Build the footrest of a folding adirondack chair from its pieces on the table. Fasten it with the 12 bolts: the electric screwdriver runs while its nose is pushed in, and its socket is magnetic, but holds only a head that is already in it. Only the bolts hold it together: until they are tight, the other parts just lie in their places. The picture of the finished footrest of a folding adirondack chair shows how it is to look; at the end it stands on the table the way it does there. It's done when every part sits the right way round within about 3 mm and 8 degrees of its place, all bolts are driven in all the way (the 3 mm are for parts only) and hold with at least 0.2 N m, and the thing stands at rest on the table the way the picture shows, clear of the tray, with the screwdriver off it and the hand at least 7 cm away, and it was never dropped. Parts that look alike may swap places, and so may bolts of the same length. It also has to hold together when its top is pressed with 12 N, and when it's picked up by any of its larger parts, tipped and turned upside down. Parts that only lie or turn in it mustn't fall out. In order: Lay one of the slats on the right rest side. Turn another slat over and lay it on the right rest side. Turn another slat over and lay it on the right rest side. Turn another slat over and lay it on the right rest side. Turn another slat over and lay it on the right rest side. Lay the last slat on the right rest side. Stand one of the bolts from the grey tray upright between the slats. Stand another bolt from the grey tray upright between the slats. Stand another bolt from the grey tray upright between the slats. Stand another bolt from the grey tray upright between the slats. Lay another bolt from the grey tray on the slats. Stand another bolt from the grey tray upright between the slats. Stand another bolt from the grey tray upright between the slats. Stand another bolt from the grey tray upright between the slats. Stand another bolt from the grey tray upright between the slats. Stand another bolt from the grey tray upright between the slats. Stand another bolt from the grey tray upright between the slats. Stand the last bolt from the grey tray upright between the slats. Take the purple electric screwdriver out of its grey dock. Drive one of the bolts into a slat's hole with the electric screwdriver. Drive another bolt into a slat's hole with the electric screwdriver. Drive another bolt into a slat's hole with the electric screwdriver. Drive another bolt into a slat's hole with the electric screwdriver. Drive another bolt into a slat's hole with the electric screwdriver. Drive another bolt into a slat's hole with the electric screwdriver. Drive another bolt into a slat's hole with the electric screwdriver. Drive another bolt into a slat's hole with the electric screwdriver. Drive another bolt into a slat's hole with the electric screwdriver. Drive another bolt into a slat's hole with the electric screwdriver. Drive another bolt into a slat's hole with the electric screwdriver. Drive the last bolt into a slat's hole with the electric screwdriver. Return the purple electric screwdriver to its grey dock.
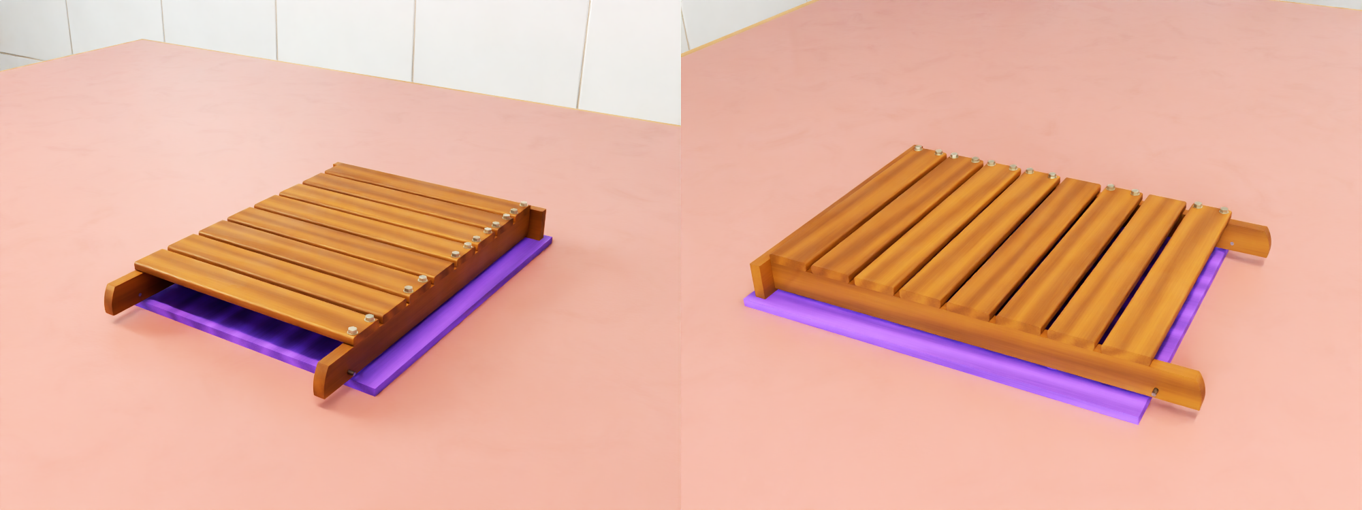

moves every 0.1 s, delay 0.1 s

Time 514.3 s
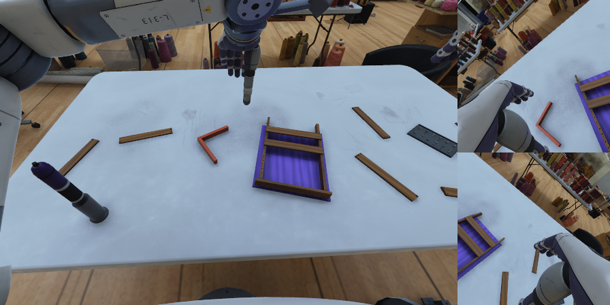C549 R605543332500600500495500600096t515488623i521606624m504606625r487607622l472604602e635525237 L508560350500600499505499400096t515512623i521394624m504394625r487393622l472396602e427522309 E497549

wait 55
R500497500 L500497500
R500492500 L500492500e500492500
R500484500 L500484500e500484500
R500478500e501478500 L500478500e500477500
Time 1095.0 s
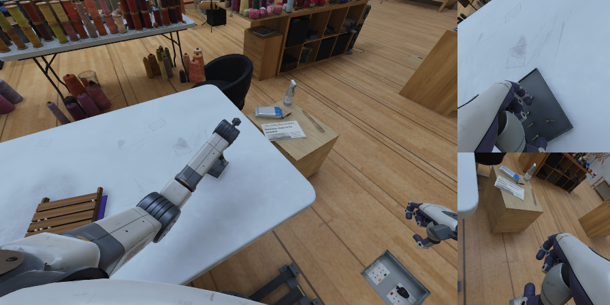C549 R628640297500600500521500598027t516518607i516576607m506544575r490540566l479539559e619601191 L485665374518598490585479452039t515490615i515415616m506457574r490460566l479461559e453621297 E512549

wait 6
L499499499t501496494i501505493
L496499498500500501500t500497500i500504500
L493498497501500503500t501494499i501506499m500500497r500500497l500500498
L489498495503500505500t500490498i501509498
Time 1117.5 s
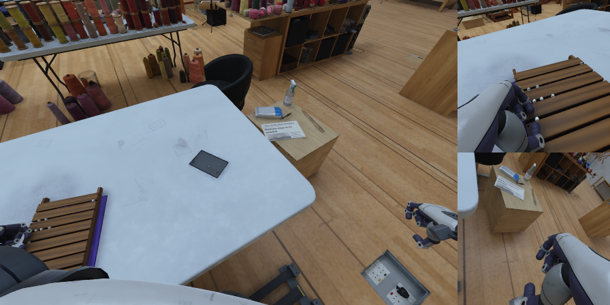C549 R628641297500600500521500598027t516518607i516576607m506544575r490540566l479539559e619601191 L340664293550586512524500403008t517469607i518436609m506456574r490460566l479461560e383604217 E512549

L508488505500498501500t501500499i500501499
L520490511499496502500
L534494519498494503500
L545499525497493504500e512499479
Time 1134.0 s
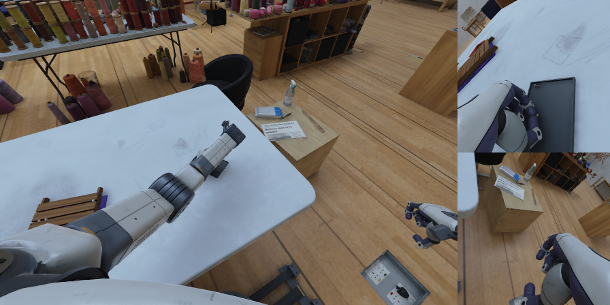C549 R628641297500600500521500598027t516518607i516576607m506544575r490540566l479539559e619601191 L475672374497600499599503510000t517459605i519446607m507455563r490459557l479459552e461612306 E512549

L500492500r500499499
L500496500
Lr500499499
hold
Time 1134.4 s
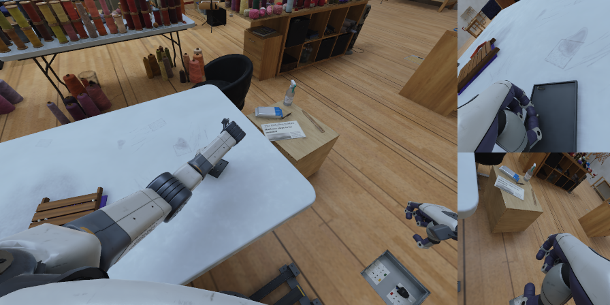C549 R628640297500600500521500598027t516518607i516576607m506544575r490540566l479539559e619601191 L475669374497600499599503510000t517459605i519447607m507455563r490458556l478458551e460612306 E512549

hold
hold
hold
Lt501495498
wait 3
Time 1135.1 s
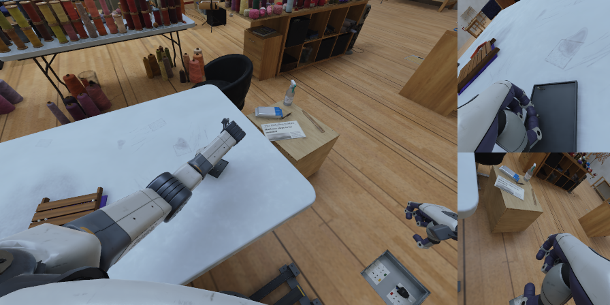C549 R628640297500600500521500598027t516518607i516576607m506544575r490540566l479539559e619601191 L475669374497600499599503510000t518459606i519446607m507455563r490457556l478458551e460612306 E512549

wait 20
Lt502496498
hold
hold
hold
hold
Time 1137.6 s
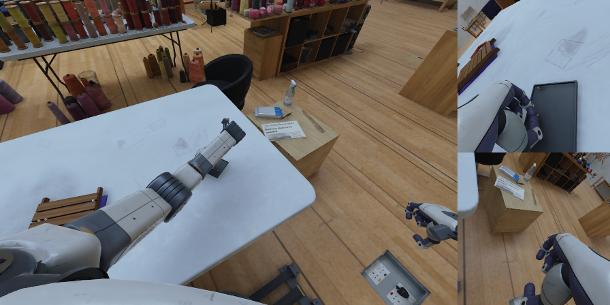C549 R628640297500600500521500598027t516518607i516576607m506544575r490540566l479539559e619601191 L475669374497600499599503510000t519459606i519446607m507455563r490457556l478458551e460612306 E512549

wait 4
L500499500
L500494500500502500500
L500490500500506500500
L500490500500512500500
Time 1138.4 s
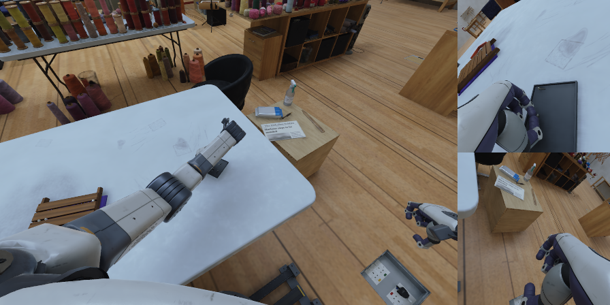C549 R628640297500600500521500598027t516518607i516576607m506544575r490540566l479539559e619601191 L475668374497600499600503508000t519459606i519447607m507455563r490457556l478458551e459613306 E512549

L499492500500517500500
L499493500500519500500
L499493500500520500500t500496498
L500493500500520500500
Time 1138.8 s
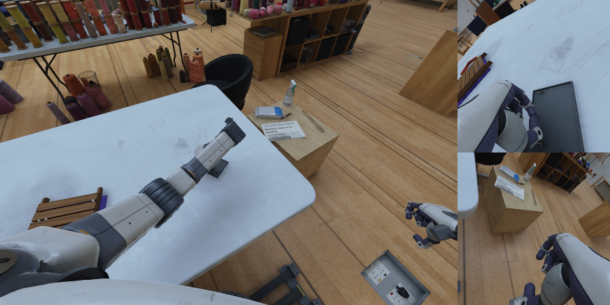C549 R628640297500600500521500598027t516518607i516576607m506544575r490540566l479539559e619601191 L475665374497600500599503486000t519459606i519447607m507455563r490457556l478458551e452617303 E512549

L500493499500520500500
L499493499500519499500
L494493498501518499500
L482492497502516498500e462504491
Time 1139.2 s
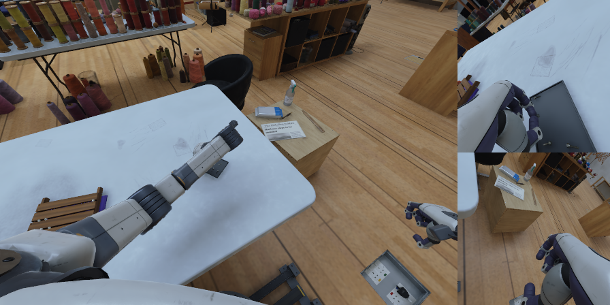C549 R628640297500600500521500598027t516518607i516576607m506544575r490540566l479539559e619601191 L474662374497600501593503463000t518459606i519446607m507455563r490457556l478458551e445619301 E512549

L469491495502514497500
L457488493503512495500
L449486490504511494500
L445485489504511493500
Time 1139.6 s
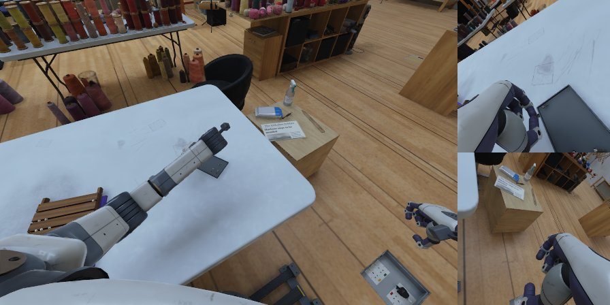C549 R628641297500600500521500598027t516518607i516576607m506544575r490540566l479539559e619601191 L464659372501600504584501445000t518459606i519446607m507455563r490457556l478458551e428621295 E512549

L444486488504510493500e434489470
L444488488504510494500
L445489487504510494500
L447490485504510494500
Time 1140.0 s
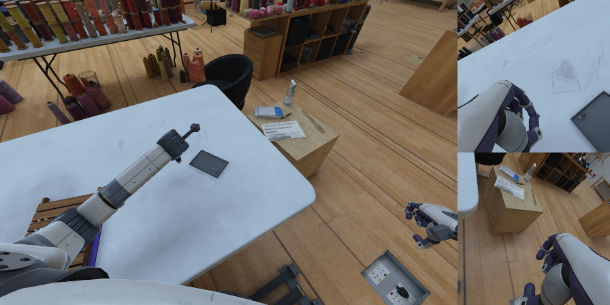C549 R628640297500600500521500598027t516518607i516576607m506544575r490540566l479539559e619601191 L443653368511599509575498434000t518459606i519447607m507455563r490457556l478458551e402617283 E512549

L449492482504510494500
L450493479504509495500
L450494477503509495500
L453496475503508495500e456446461
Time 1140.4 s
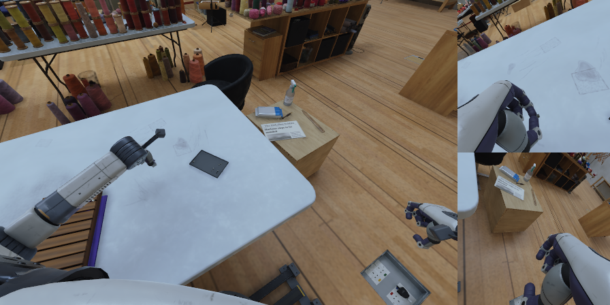C549 R628640297500600500521500598027t516518607i516576607m506544575r490540566l479539559e619601191 L421649360521597513564496423000t518459606i519447607m507455563r490457556l478458551e376601263 E512549

L456499475503508495500e466452459
L460502472502508495500e483477451
L459504468502507496500e496495443
L457506463502506496500
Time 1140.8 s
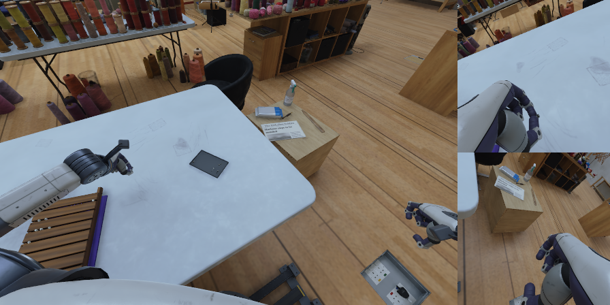C549 R628640297500600500521500598027t516518607i516576607m506544575r490540566l479539559e619601191 L404649350529595513554495416000t518459606i519447607m507455563r490457556l478458551e368589245 E512549

L456507461503506497500
L458508461503506497500e503489450
L459509461502506496500e509497453
L459509462502507496500e514503457
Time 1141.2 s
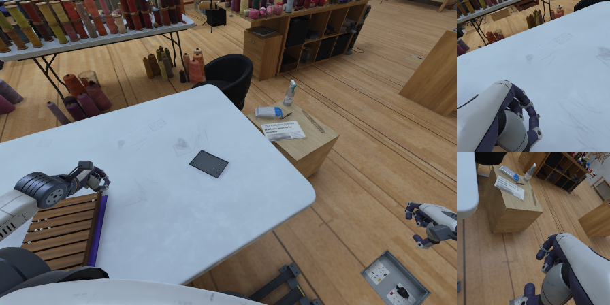C549 R628640297500600500521500598027t516518607i516576607m506544575r490540566l479539559e619601191 L388651335535593514547496412000t518459606i519447607m507455563r490457556l478458551e369585224 E512549

L458509462503507496500e517508462
L457509461503507497500e523518466
L457508461503506497500e529531472
L459508461503507496500e533539482
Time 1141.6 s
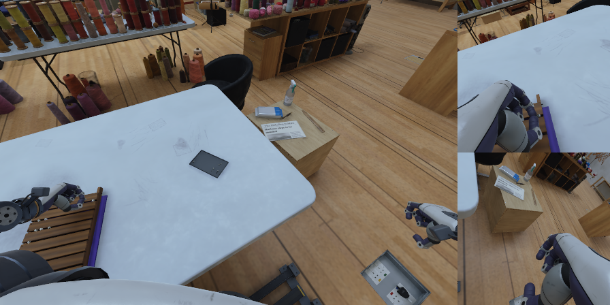C549 R628640297500600500521500598027t516518607i516576607m506544575r490540566l479539559e619601191 L371654320541590514539497408000t518459606i519447607m507455563r490457556l478458551e378592211 E512549

L461510461502507496500e525532492
L464509463502507496500
L465508465502507497500
L470506470502506498500
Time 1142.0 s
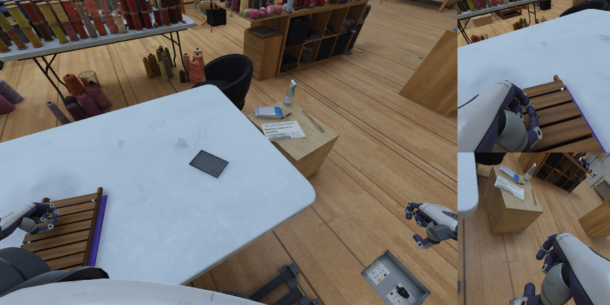C549 R628641297500600500521500598027t516518607i516576607m506544575r490540566l479539559e619601191 L356657305547587514530499405000t518459606i519447607m507455563r490457556l478458551e384601209 E512549

L476504477501504498500
L484503484501503499500
L489502489500502499500
L494502494
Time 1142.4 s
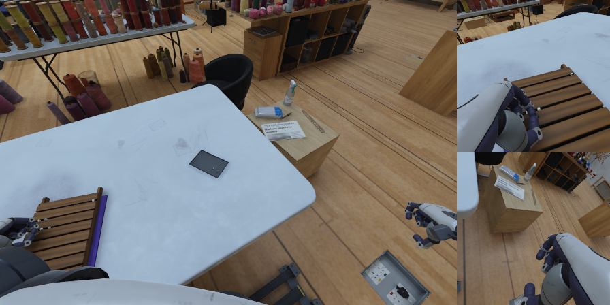C549 R628640297500600500521500598027t516518607i516576607m506544575r490540566l479539559e619601191 L347659296550586513525500403000t518459606i519447607m507455563r490457556l478458551e384601210 E512549

L495501497
L498500499
hold
hold
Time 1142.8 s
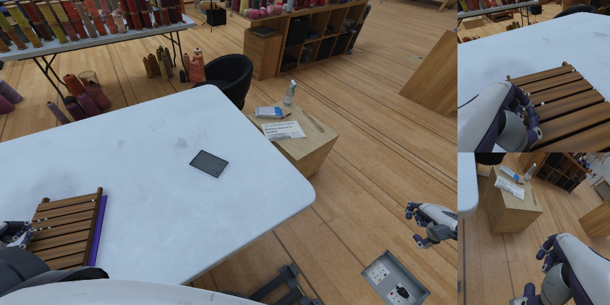C549 R628640297500600500521500598027t516518607i516576607m506544575r490540566l479539559e619601191 L346659295550585513525500403000t518459606i519447607m507455563r490457556l478458551e383601211 E512549

hold
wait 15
L499503499
L499507499
L499510499
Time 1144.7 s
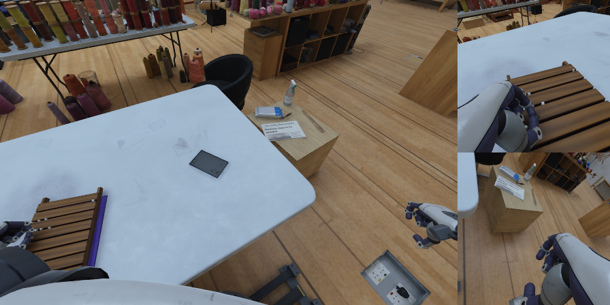C549 R628640297500600500521500598027t516518607i516576607m506544575r490540566l479539559e619601191 L346660295550586513525500403000t518459606i519447607m507455563r490457556l478458551e383601211 E512549

L500511500
L500509500
L500506500
hold
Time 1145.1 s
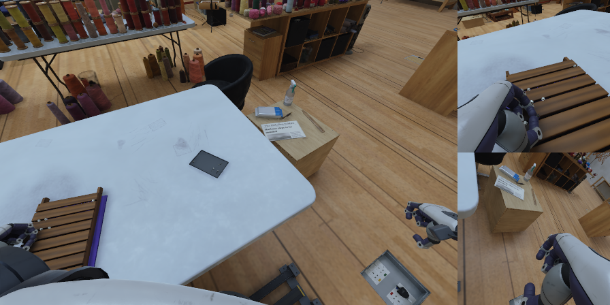C549 R628640297500600500521500598027t516518607i516576607m506544575r490540566l479539559e619601191 L346664294550585513525500403000t518459606i519447607m507455563r490457556l478458551e384603213 E512549

L500501500
Lt500498499i500503498
Lt500500501i500501500
Lt500502500i500498500
